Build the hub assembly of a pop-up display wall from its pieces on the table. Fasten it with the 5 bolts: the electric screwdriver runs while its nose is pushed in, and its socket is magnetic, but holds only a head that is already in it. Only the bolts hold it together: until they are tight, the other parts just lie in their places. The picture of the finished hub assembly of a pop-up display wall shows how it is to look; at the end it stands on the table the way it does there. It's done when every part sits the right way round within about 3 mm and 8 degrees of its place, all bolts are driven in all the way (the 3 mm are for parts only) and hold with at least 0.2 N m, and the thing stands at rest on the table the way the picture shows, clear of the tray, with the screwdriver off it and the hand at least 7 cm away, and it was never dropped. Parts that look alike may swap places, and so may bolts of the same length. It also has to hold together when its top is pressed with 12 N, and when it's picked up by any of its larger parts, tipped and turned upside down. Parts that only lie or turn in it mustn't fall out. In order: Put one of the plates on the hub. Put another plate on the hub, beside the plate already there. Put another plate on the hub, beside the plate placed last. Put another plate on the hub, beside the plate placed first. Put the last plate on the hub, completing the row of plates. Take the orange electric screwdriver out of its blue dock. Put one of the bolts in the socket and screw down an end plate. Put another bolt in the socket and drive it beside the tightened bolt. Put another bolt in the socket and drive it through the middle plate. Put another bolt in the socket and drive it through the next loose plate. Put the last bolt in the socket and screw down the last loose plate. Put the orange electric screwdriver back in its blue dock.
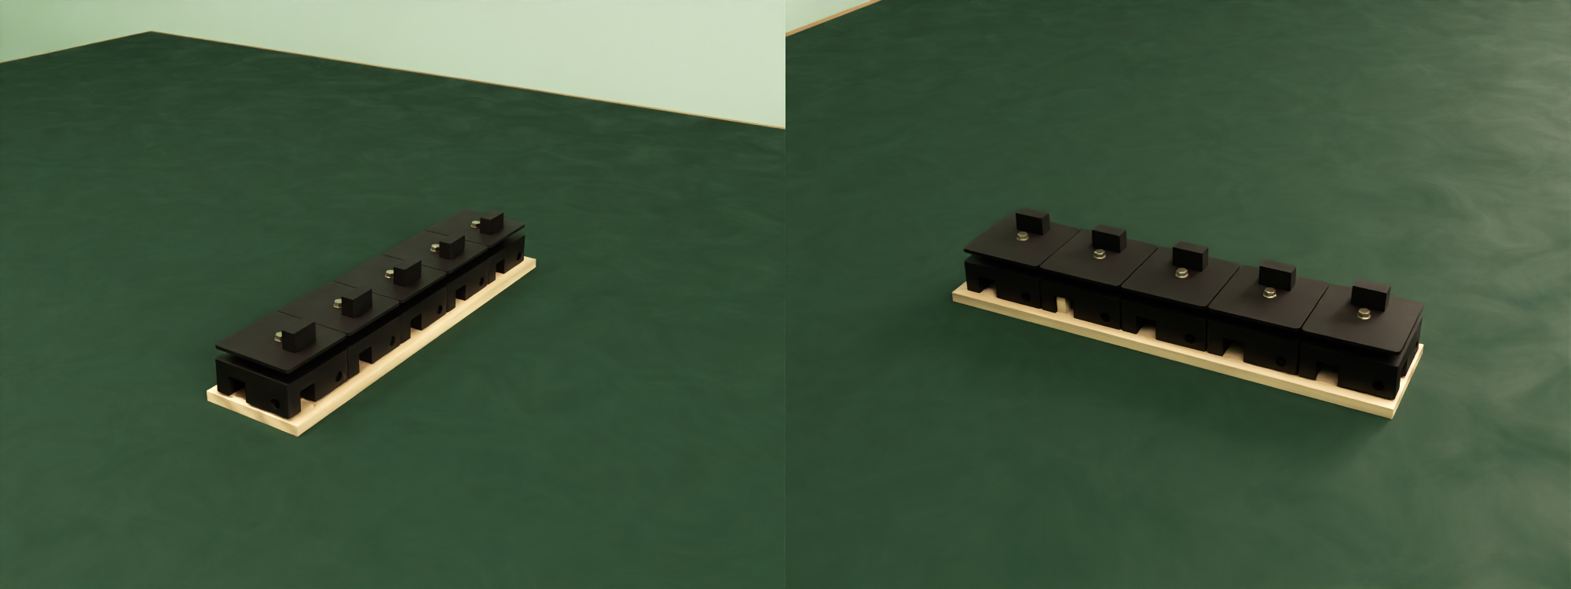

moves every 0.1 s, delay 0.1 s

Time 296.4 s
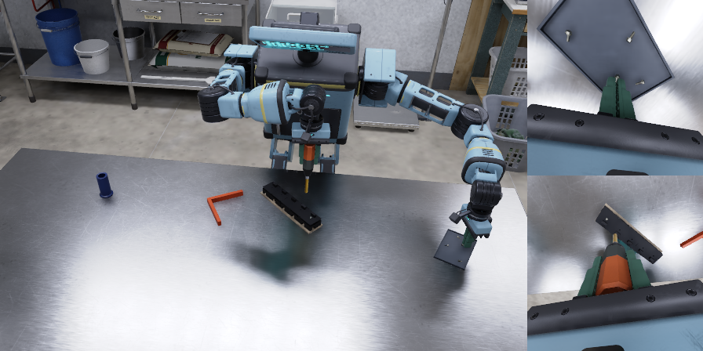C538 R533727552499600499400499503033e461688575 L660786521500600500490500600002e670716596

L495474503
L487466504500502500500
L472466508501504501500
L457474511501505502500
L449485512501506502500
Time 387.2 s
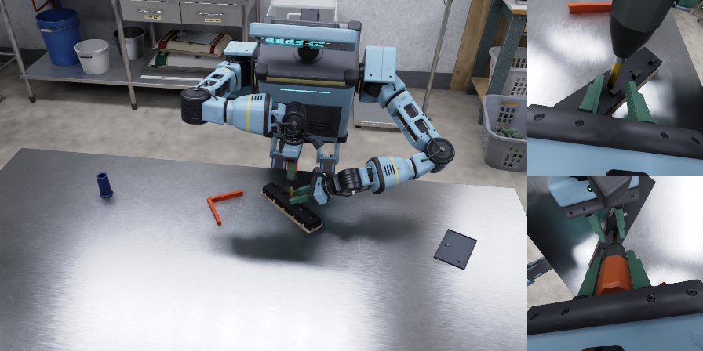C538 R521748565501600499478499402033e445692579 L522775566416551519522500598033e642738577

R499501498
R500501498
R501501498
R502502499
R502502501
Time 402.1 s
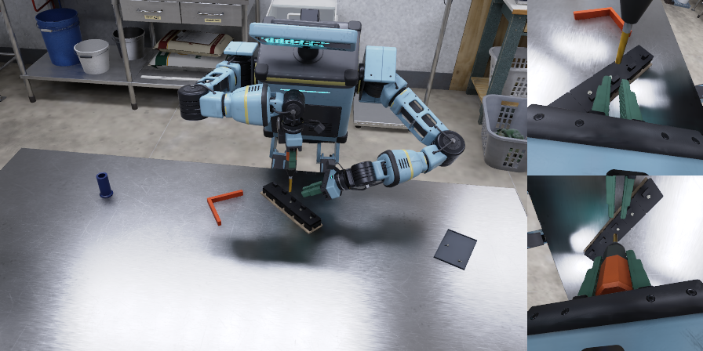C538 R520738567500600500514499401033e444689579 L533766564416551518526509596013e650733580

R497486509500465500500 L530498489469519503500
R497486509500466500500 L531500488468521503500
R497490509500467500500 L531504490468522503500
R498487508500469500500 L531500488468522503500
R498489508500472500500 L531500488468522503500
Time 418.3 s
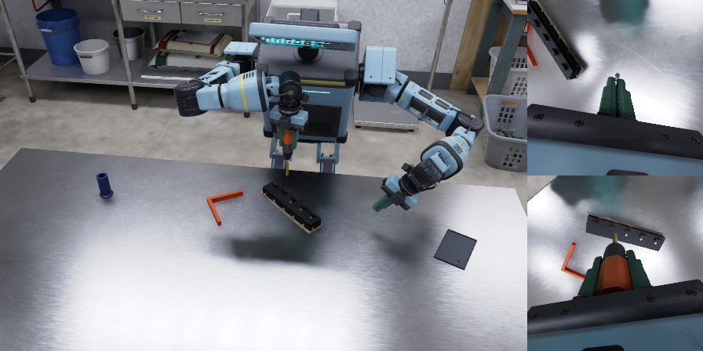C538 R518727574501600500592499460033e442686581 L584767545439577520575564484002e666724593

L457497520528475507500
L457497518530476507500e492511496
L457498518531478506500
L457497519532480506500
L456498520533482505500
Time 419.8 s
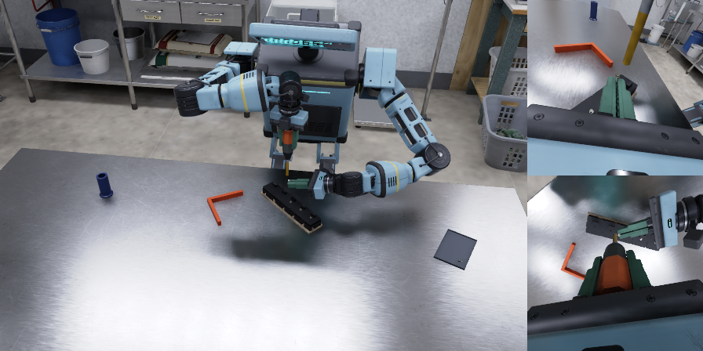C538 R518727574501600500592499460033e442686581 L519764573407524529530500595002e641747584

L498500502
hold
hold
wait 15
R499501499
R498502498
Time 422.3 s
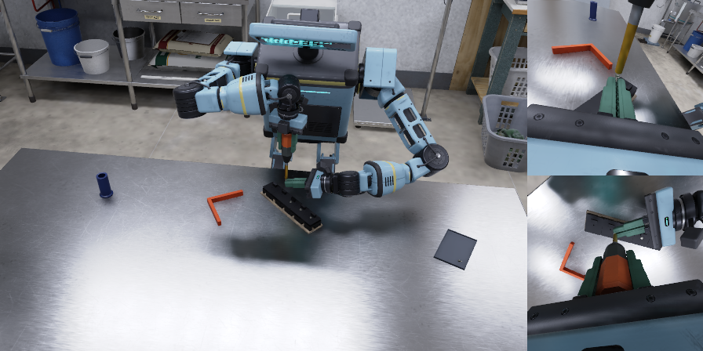C538 R517729573501600500592499460033e441688581 L517764574407524529530500595002e640747583

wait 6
R500500500
R500502501
R500502501
R500501499
R500501499
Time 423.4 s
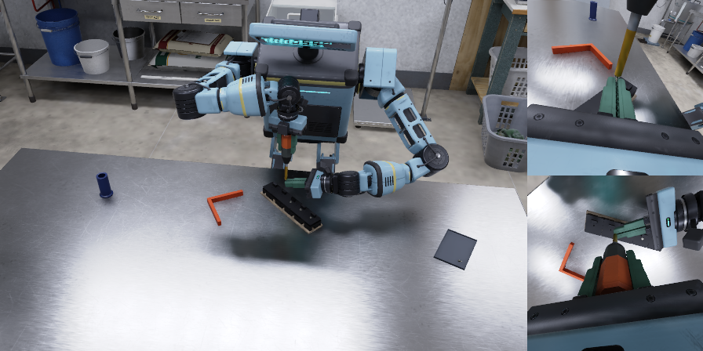C538 R517730573501600500592499460033e441689581 L517764574407524529530500595002e640747583

R501501500 L500499500
R501500501
R500500502
R499499502
R498499500
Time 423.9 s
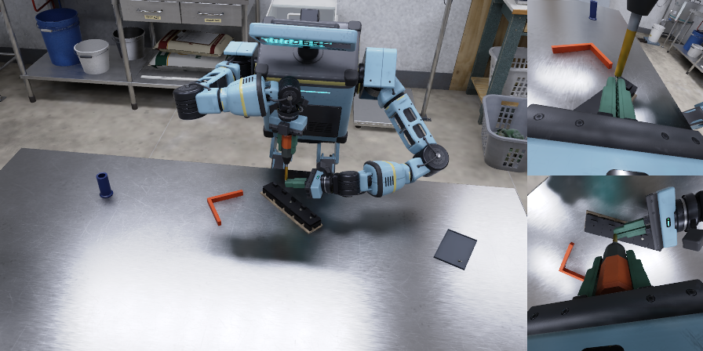C538 R517731573501600500592499460033e441689581 L517764574408524529530500595002e640747583

R498500499
R499500498
R500500500
R501500501
R501500502
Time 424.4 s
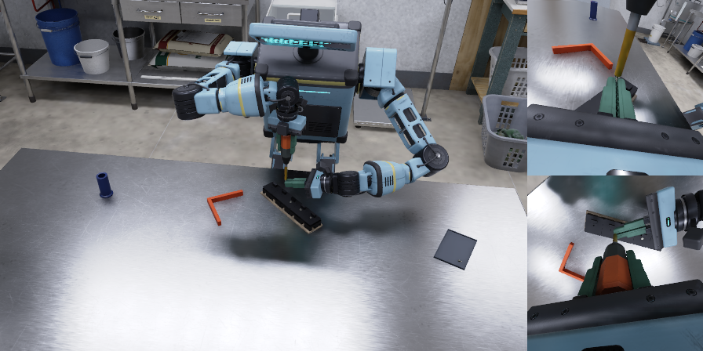C538 R516730573501600500592499460033e440689581 L517764574407524529530500595002e640747583

hold
hold
hold
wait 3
R500500500501506500500
R500499500501519500500
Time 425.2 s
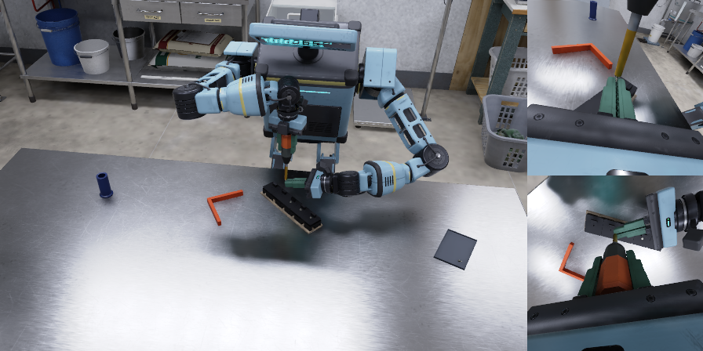C538 R517730573501600500591499459033e441689581 L517764574408524529530500595002e640747583

R500499500500531500500
R501500500500539500500e499492502
R501500500501542500500 Le500499500
R501500500500543500500e499491502
R501501501500543500500 L500502501501500500500e501504498
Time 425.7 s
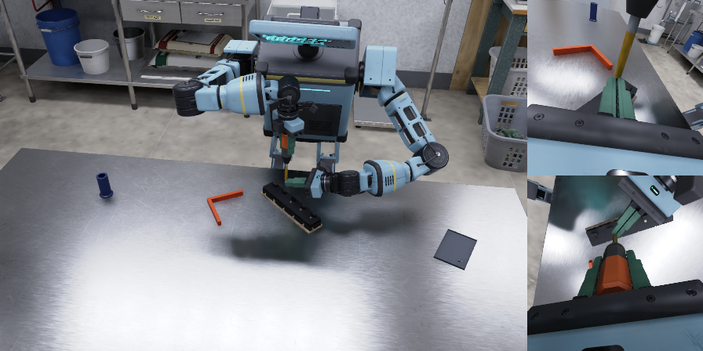C538 R517731573501600500548500412033e441686581 L517765574407524530530500595001e640746584

R500496500500543500500e499487503
R500502501501541499500
R500496499499539500500
R500500500500529500500
hold
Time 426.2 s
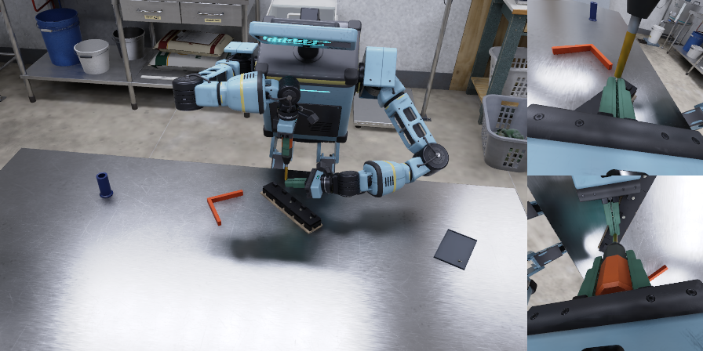C538 R517731574500600499474499403033e440682582 L517764574407523529530500595001e640747583

R500499500500501500500
hold
hold
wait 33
L500501500500500500531
hold
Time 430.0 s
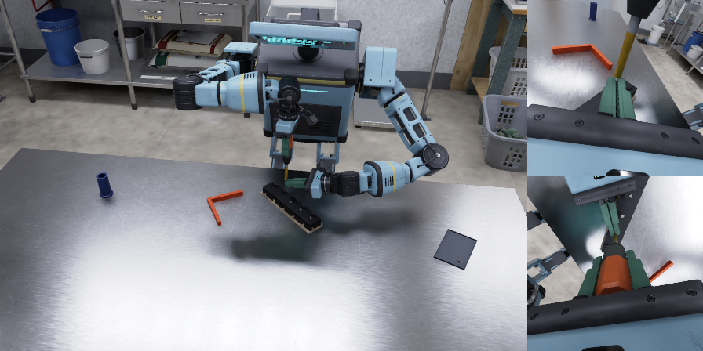C538 R517731574500600499470499405033e440682582 L517764574407523529530500595002e640747583

hold
hold
hold
R499502501 L499504501499500497500
R498506501 L497510502497500492500
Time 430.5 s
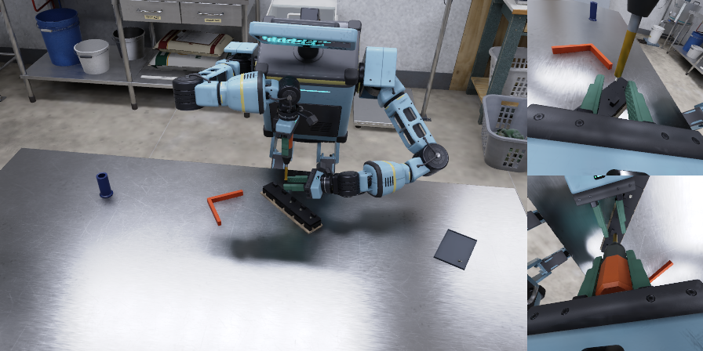C538 R517731574500600499470499405033e440682582 L517764574407523529530500595033e640747583

R496513501 L495516505496500487500
R493520501e493509502 L493521506495500483500
R493521501 L494519504495500485500e489481478
R496518501e495509501 L497513502496500490500
R498514502 L500510503499500494500e496498491
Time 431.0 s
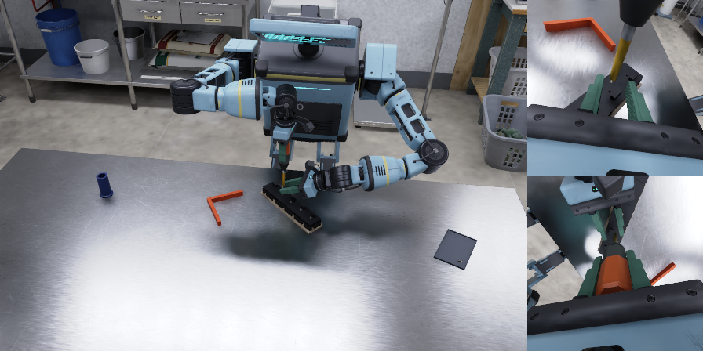C538 R514738574500600498470499405033e438686583 L514772575415546527530500595033e636738575

R500504500e498499501
hold
R499498499
R499501500 L500502501500500500500
hold
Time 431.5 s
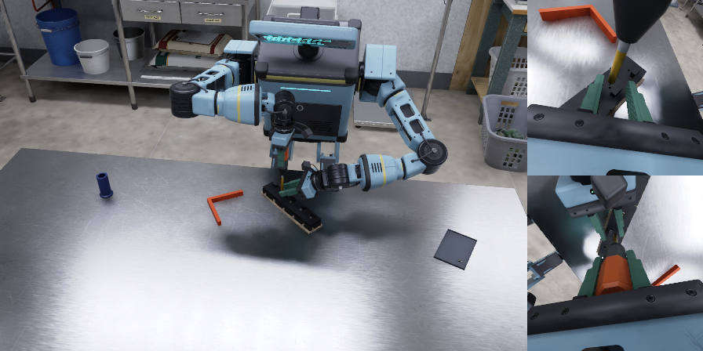C538 R513743574500600499470499405033e437688583 L514775576418550526530500595033e635736573

hold
hold
hold
hold
hold
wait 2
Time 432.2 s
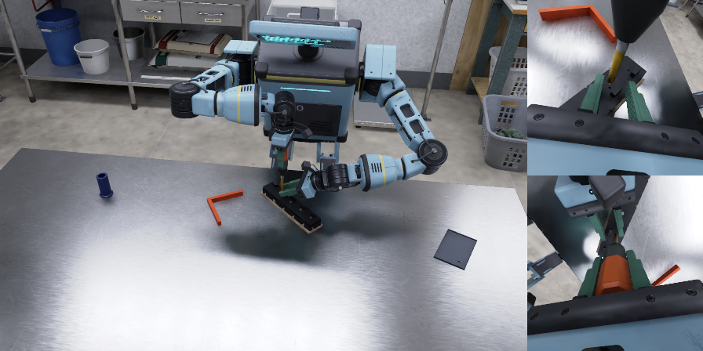C538 R513743574500600499470499405033e437689583 L514775576418550526530500595033e635736573

hold
hold
hold
hold
hold
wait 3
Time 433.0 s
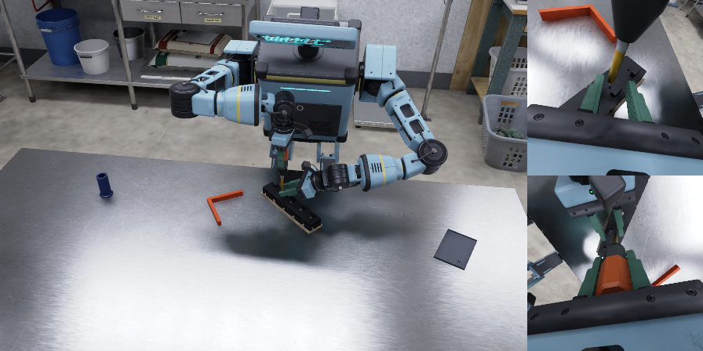C538 R513743574500600499470499405033e437689583 L514775576418550526530500595033e635736573

hold
hold
hold
hold
hold
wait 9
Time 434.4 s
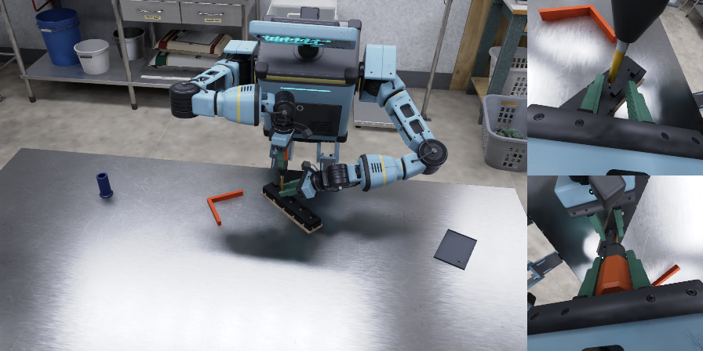C538 R513743574500600499470499405033e437689583 L514775576418550526530500595033e635736573

hold
hold
hold
hold
hold
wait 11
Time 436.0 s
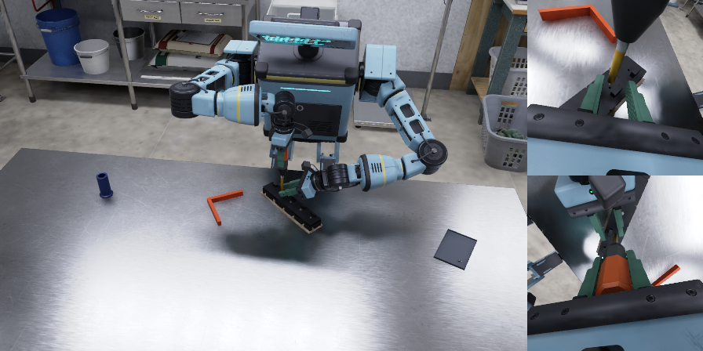C538 R513743574500600499470499405033e437689583 L514775576418550526530500595033e635736573

hold
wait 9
R500500501
R500501501
R500503502
R500503502
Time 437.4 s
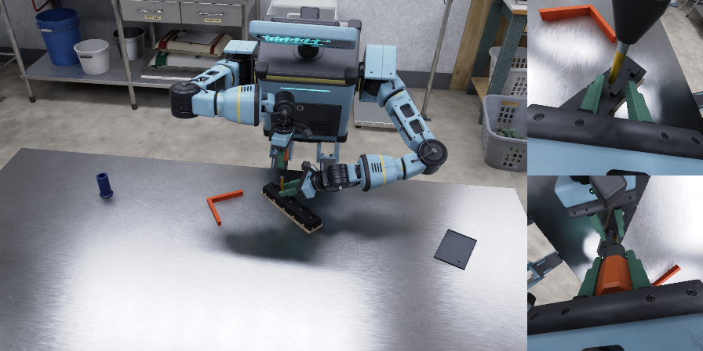C538 R513744575500600499470499405033e437689583 L514775576418550526530500595033e635736573

R500504501
R500503500
R500502500
hold
hold
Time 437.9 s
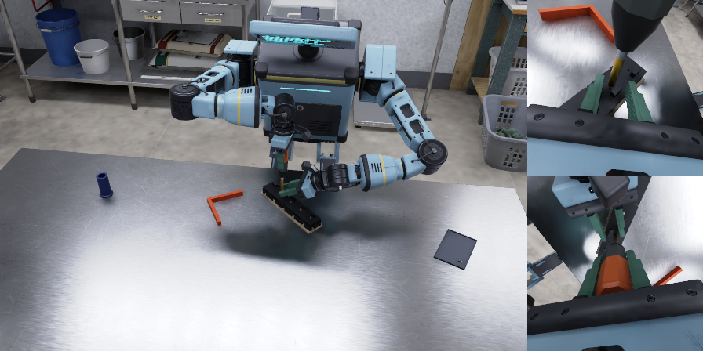C538 R513746575500600499470499405033e437690583 L514775576418550526530500595033e635736573

hold
hold
hold
hold
hold
hold
hold
R501500500
R501501500
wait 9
R500498500
R500497500
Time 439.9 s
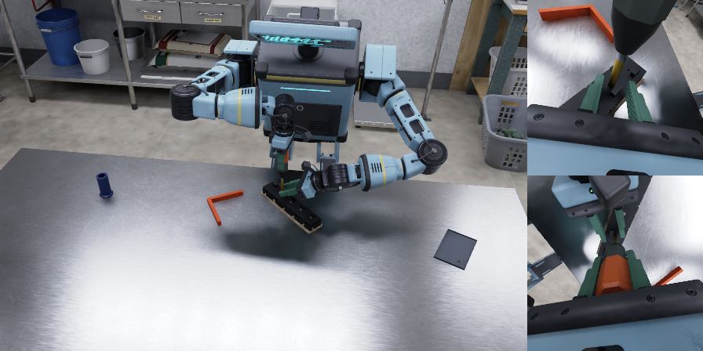C538 R514746575500600499470499405033e437690582 L514775576418550526530500595033e635736573

R500497500
hold
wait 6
R499499500
R499500499
R500501499
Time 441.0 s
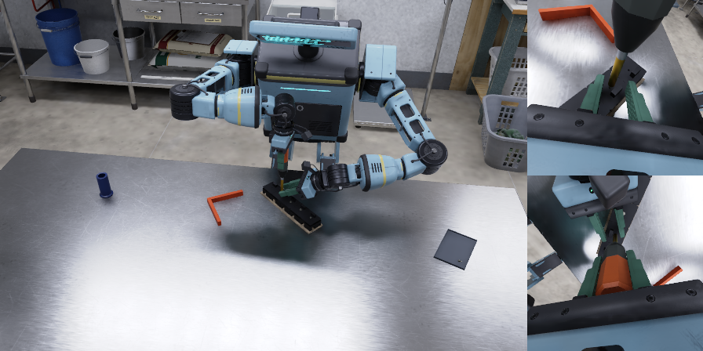C538 R513746575500600499470499405033e437690583 L514775576418550526530500595033e635736573

R500501500
R500501501
hold
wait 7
R500500500
R499501501
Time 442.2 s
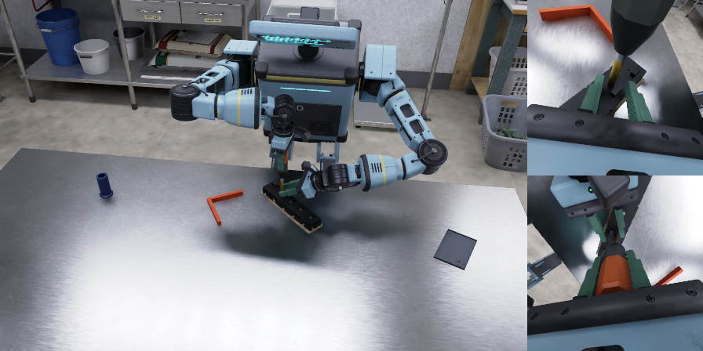C538 R513747575500600499470499405033e437691583 L514775576418550526530500595033e635736573

R499503501
R499503500
R499502500
R498503500
R499503499
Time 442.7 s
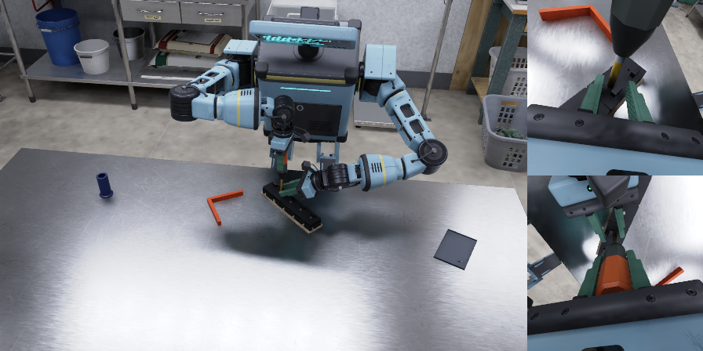C538 R513748575501600499470499405033e436691583 L514775576418550526530500595033e635736573

R500503499
R501501499
R502501499
R503501500
R502502501
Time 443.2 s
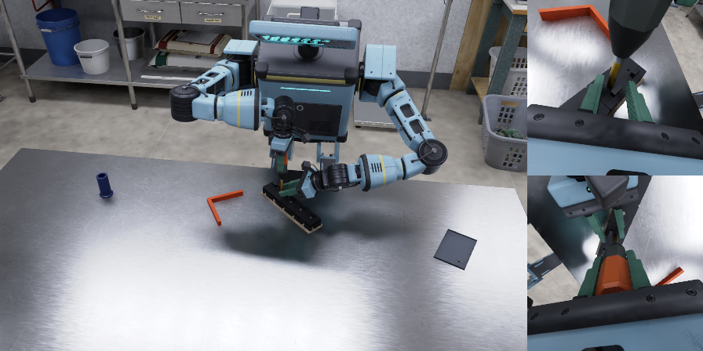C538 R513748575500600499470499405033e437691582 L514775576418550526530500595033e635736573

R501502502
R501502503
R500502502
R499501501
R498501500
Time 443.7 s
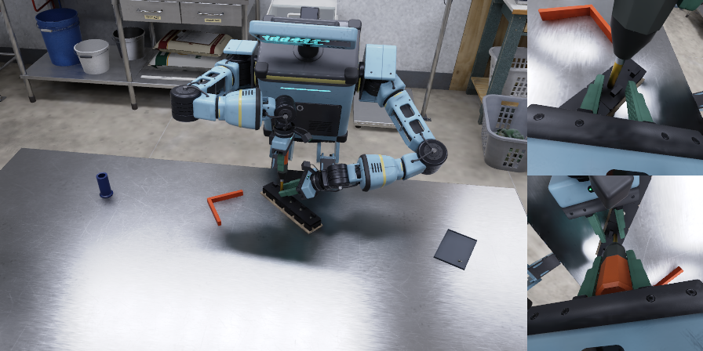C538 R513748575500600498470498405033e437691582 L514775576418550526530500595033e635736573

R498502499
R499502498
R500502499
R501502500
hold
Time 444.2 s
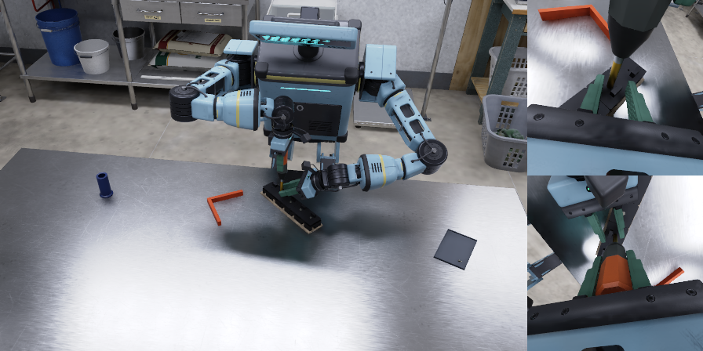C538 R513748575501600499470500405033e436692583 L514775576418550526530500595033e635736573

hold
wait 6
R501502500
R501503500
R501504501
R500505501
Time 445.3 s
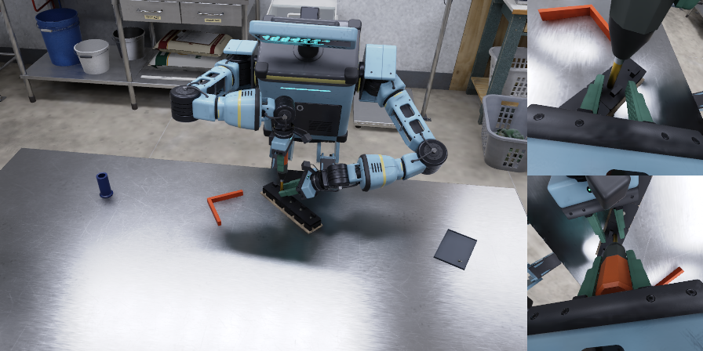C538 R513748575500600499470499405033e437692582 L514775576418550526530500595033e635736573

hold
R501504500
hold
R501503500
R500503501
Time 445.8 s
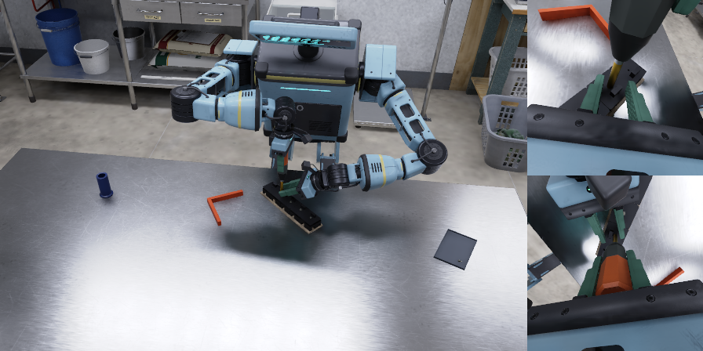C538 R513748575499600499470499405033e437692582 L514775576418550526530500595033e635736573

hold
hold
hold
hold
hold
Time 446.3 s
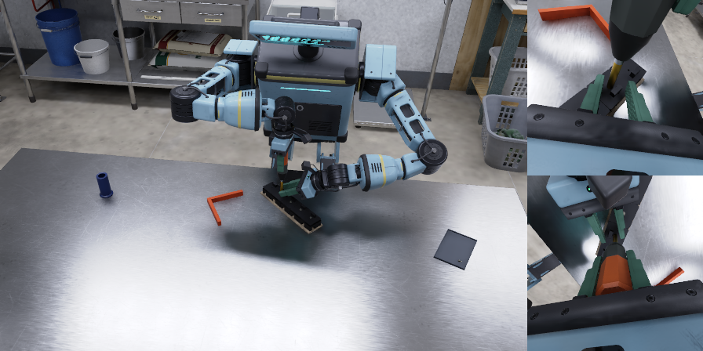C538 R513748575500600498470498405033e437692582 L514775576418550526530500595033e635736573

R500504501
hold
hold
R501503500
hold
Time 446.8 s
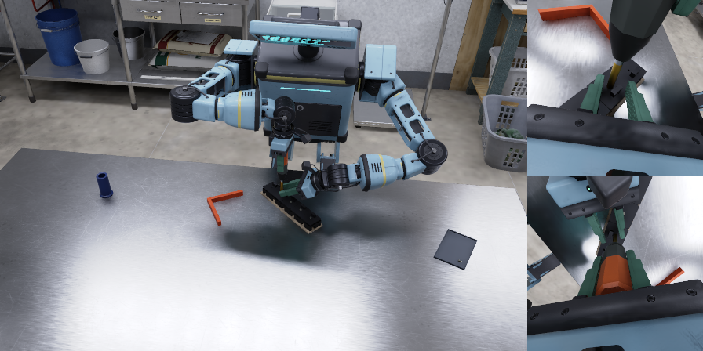C538 R513749575500600498470498405033e437692582 L514775576418550526530500595033e635736573

hold
R500504500
hold
hold
hold
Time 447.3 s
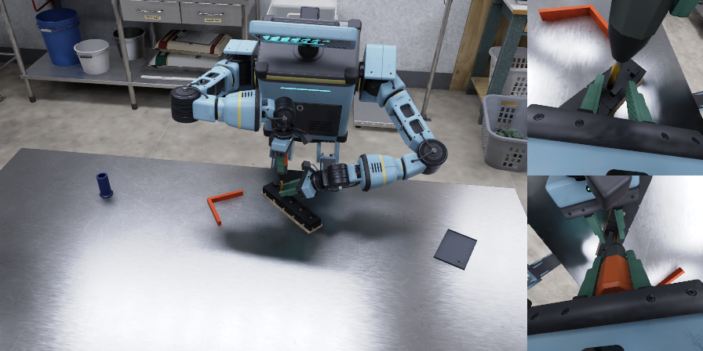C538 R513749575500600499470499405033e437692582 L514775576418550526530500595033e635736573

hold
L499500501
hold
R500504501
L500501500
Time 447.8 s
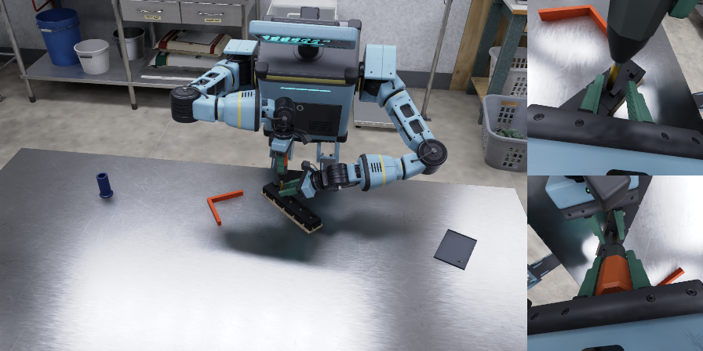C538 R513749575500600499470499405033e437692582 L514775577418550526530500595033e635736573

hold
R500504500
L500501500
hold
hold
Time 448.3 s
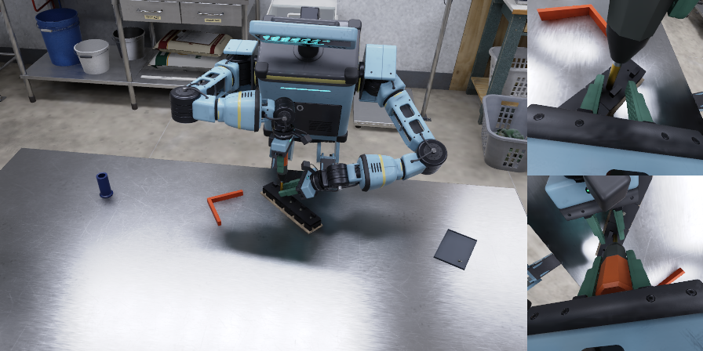C538 R513749575500600499470499405033e437692582 L514775577418550526530500595033e635737573

hold
R500504500 L500500501
hold
hold
R500502501
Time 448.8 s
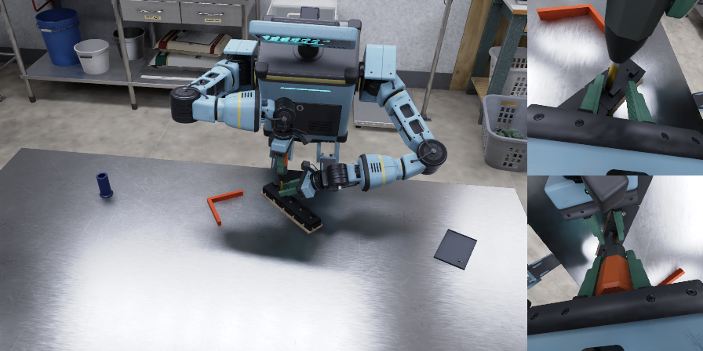C538 R513749575500600499470499405033e437693582 L514775577418550526530500595033e635737573

R500500501
hold
hold
hold
hold
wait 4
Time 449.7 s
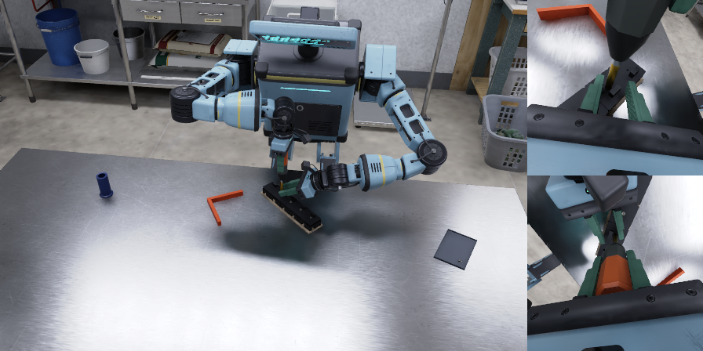C538 R513749575500600499470499405033e437692582 L514775577418550526530500595033e635737573

L500501500
L500502499
L500502499
L500502500
L500502500
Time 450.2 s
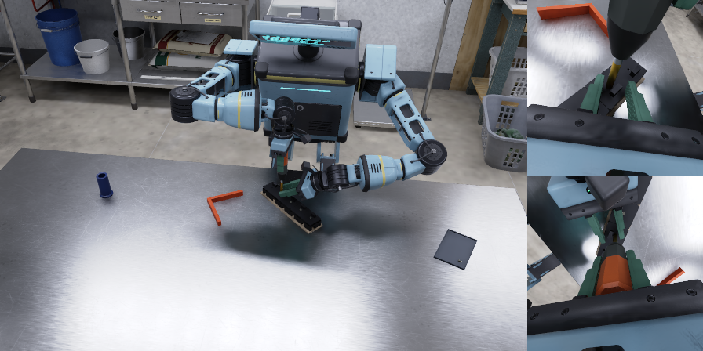C538 R513749575500600498470499405033e437692582 L514776577418550526530500595033e635737573

L500502500
hold
R500499500500500500500 L500500500
hold
hold
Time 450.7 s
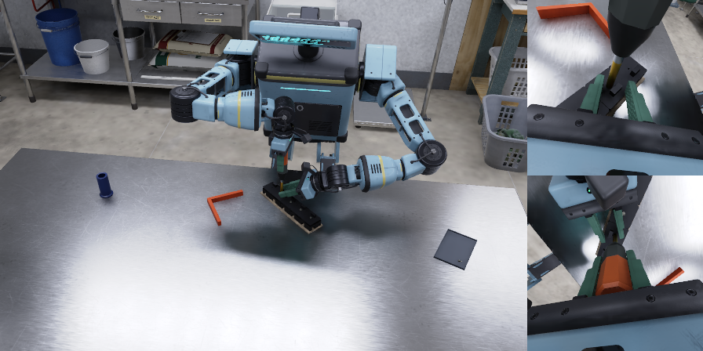C538 R513748575500600498470499405033e437692582 L514776577417550526530500595033e635737573

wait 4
R500499500
R500498500 L500501500
R499496500
R499494500
R500492500
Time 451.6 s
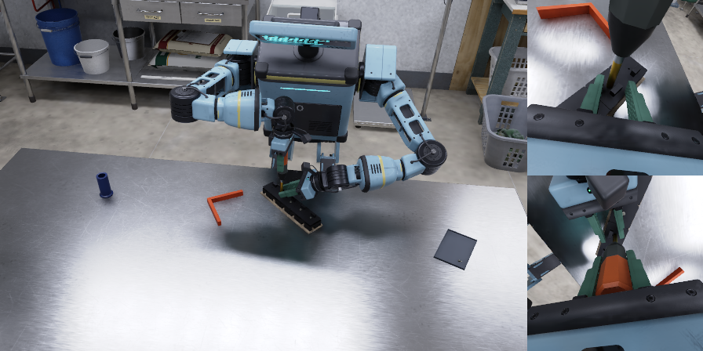C538 R513748575500600499470499405033e436692583 L514776577417550526530500595033e635737573

R501491499
R501490499
R501490500
R500491501 L500498501
R500492500 L500495501
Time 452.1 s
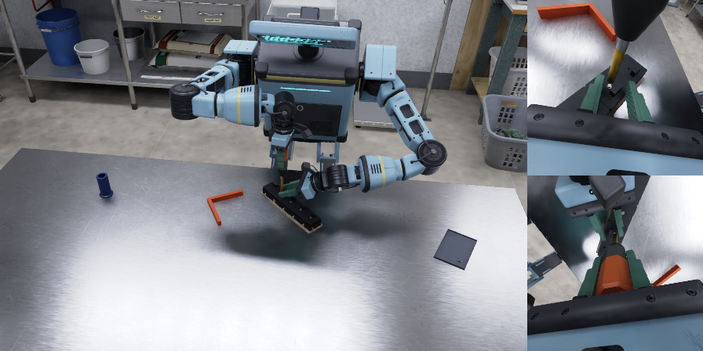C538 R513744575500600498470499405033e437690583 L514776577417550526530500595033e635737573

hold
L500498500
R500499500
hold
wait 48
R500497501500497500500 L503497499
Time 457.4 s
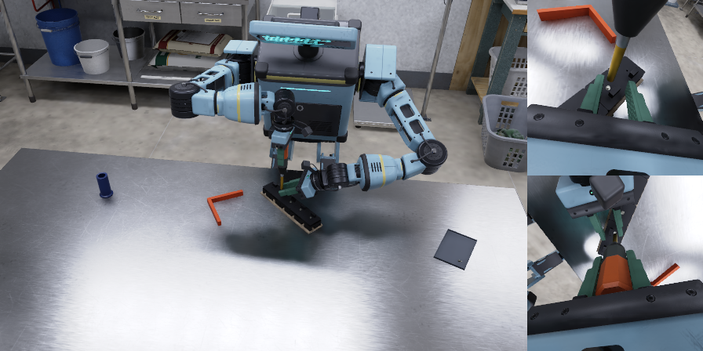C538 R513742575500600498470499405033e437689583 L514775577418550526530500595033e635736573

R499495502500493500500 L508494497
R499492504500486500500 L517486494
R498490505500479500500 L526477493500500500480
R497488506500472500500 L534478488501500499500
R498486508500468500500e497494502 L538485483502499499500
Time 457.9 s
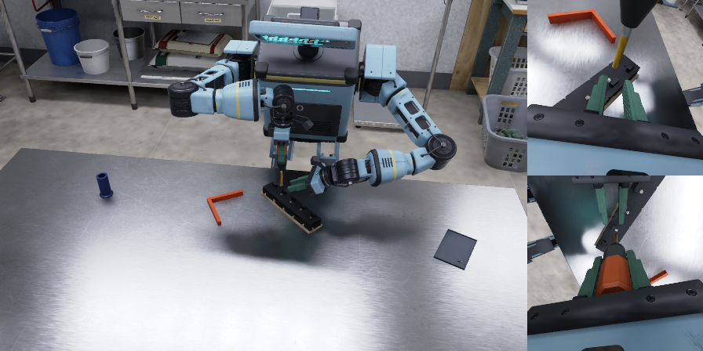C538 R512738576500600499495499400033e436688583 L523767574418550526530500595016e642733575

R498486509500466501500 L541493478503499498500e528487516
R497486510500465501500 L544497475503499498500
R496486509500466500500 L545498472503498498500
R496489509501467500500 L545502474504498498500
R497487508500470500500 L544499475503498498500
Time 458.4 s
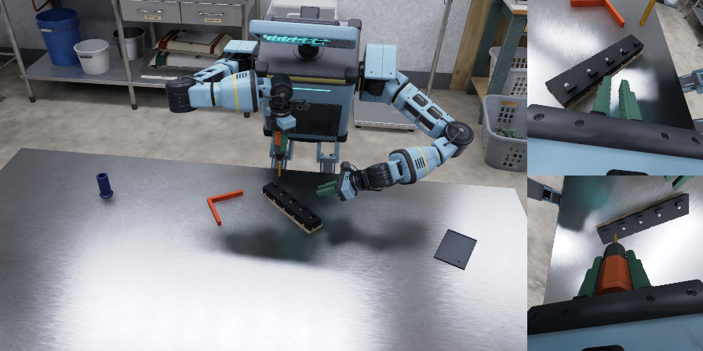C538 R511731581501600499556499417033e434685584 L546764561419552526527494596013e656726584

R498489507500473500500 L544501476503498498500
R498492505500478500500 L544502475503498497500
R498493504500483500500 L544502474502498496500e509489506
R499495503500488500500 L543502473501498494500
R499496502500493500500 L543502472501498493500
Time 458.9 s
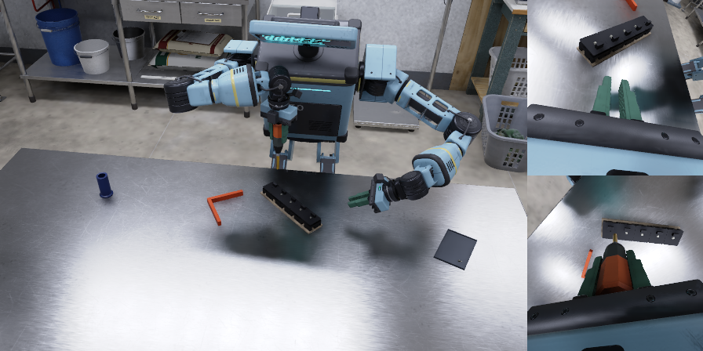C538 R510727584501600500585499448033e434686585 L571765547420555525522488597013e664721590

R500498501500497500500 L543503473500498491500
L544502473498499489500
R500499500 L546503473497499487500
L547504474497499486500
L548504475496499484500e499487494
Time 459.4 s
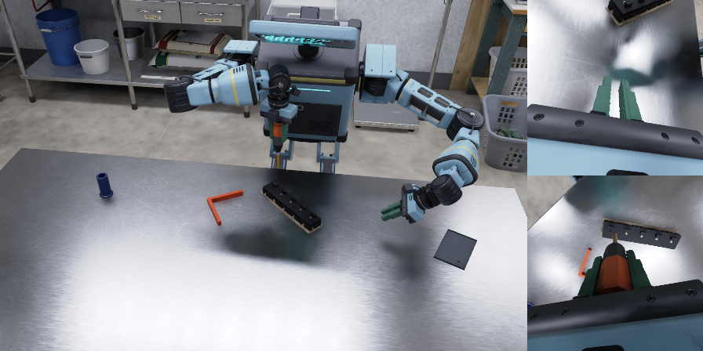C538 R510726584501600499588499452033e434686585 L598766531434572521516486598013e665716589

L548502476494500482500
L549501476494500481500
L551503476494500480500
L551504475493500479500
L550505474493500479500
